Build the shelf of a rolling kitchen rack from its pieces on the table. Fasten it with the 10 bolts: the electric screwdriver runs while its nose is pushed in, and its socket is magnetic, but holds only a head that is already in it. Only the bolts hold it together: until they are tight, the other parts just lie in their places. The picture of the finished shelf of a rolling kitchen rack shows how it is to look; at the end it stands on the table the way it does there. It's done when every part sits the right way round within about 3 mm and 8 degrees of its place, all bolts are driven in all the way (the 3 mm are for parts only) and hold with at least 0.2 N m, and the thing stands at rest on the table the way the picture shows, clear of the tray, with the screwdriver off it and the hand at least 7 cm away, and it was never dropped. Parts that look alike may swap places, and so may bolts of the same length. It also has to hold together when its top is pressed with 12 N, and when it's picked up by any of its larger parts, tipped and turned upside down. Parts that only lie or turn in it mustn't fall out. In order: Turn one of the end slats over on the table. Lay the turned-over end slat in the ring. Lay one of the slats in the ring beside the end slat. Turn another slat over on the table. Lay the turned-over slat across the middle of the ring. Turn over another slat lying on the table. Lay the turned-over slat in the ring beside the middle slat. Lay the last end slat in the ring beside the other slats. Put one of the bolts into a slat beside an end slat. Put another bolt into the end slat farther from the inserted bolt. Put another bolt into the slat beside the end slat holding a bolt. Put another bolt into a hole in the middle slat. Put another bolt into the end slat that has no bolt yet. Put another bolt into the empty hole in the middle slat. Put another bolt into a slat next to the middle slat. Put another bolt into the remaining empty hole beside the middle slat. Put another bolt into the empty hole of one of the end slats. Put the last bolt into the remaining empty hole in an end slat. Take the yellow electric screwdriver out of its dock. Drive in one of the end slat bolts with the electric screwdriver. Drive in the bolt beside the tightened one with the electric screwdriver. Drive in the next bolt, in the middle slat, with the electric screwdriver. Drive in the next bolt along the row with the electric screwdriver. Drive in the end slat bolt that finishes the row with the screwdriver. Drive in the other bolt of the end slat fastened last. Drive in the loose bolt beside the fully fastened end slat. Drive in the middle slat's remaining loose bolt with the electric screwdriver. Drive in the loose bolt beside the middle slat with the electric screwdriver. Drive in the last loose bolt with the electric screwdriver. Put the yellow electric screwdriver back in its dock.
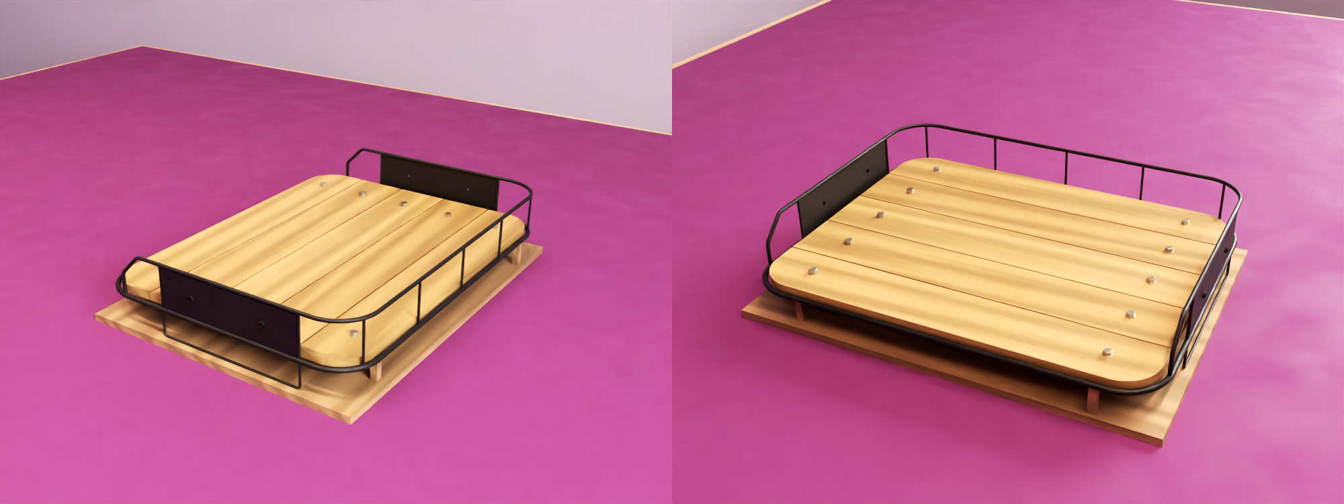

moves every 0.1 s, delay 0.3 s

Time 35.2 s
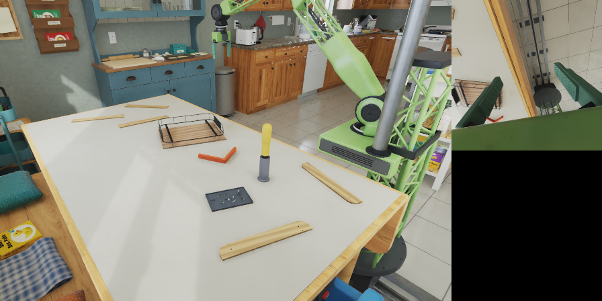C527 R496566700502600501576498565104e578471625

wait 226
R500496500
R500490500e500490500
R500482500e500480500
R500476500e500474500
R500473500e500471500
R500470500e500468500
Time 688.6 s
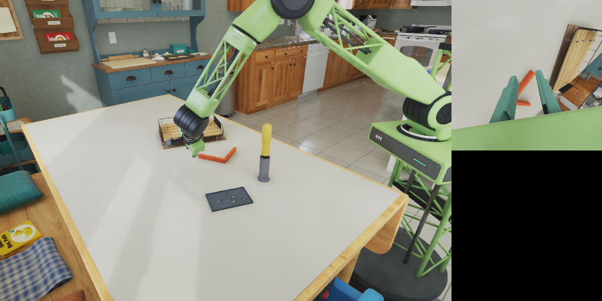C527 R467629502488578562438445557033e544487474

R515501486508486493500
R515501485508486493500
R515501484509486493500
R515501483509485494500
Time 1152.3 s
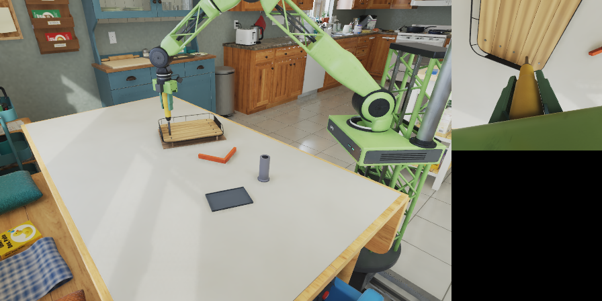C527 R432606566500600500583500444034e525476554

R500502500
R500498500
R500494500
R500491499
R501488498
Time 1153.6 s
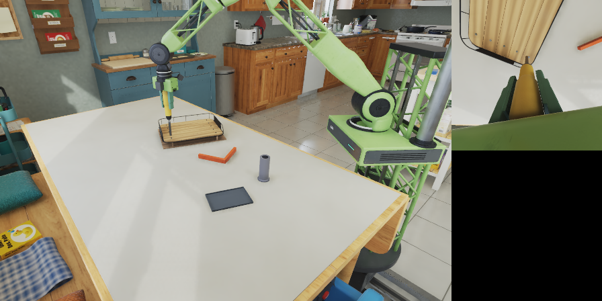C527 R435602555500600500583500444034e528471548

hold
hold
hold
hold
hold
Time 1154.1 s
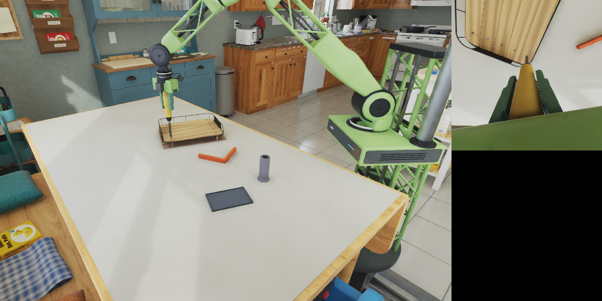C527 R435602555500600500583500444034e528471547

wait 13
R500500500
R500502500
R500505500
R501506500
R501506500
R500506500
R500505500
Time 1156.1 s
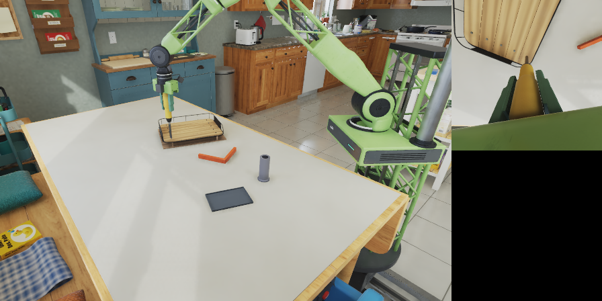C527 R435603555500600500583500444034e528472547

R500505499
hold
R500506498
hold
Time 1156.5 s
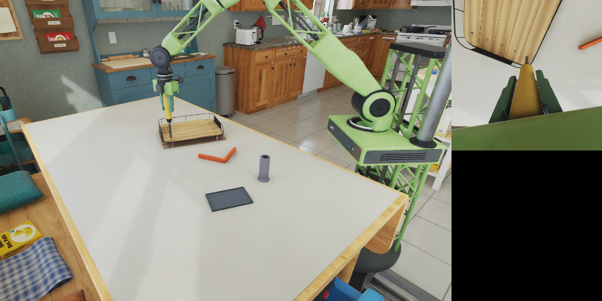C527 R435604555499600501583501444034e528472547

hold
R500505500
R500505500
hold
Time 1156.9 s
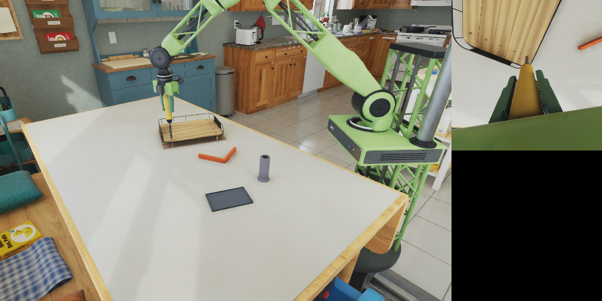C527 R435605555500600500583500444034e527473547

R499506499
hold
R500506500
R500506500
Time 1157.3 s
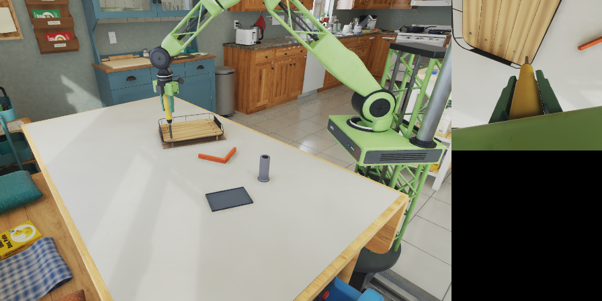C527 R435605555500600500583500444034e527473547

hold
R499507499
hold
hold
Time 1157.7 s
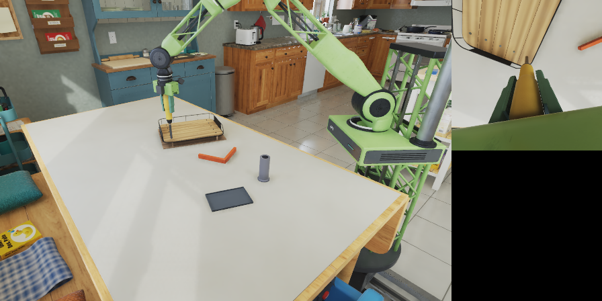C527 R435605555500600500583500444034e527473547

hold
hold
hold
R500507500
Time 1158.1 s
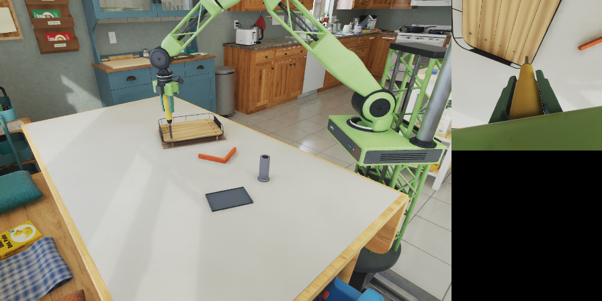C527 R435605555501600501583500444034e527473547

hold
hold
hold
hold
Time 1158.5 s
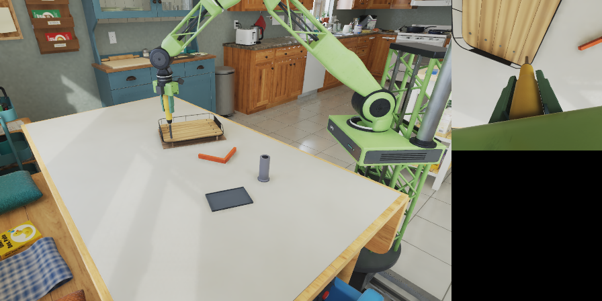C527 R435605555500600501583500444034e527473547

hold
hold
hold
hold
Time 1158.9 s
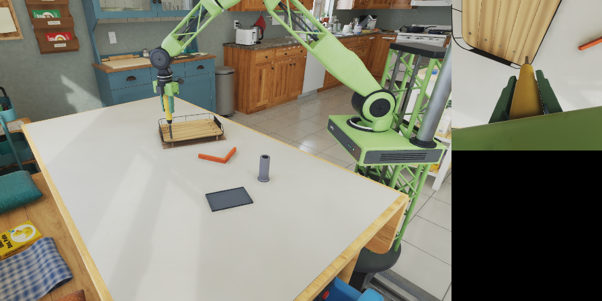C527 R435605555500600500583500444034e527473547

R500507500
hold
hold
R499507499
